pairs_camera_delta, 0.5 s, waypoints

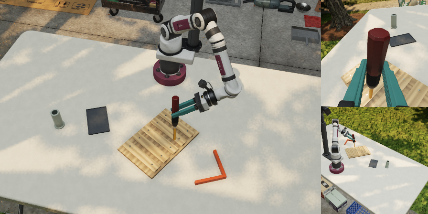R 55 21 1332, -90 37 23, -4 -60 80, 27. Camera 1241, 1 -63 -77

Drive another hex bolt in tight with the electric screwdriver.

position x=+23 y=+5 z=-16 rotation rx=+13.5 ry=-1.2 rz=+0.4 grip=-27
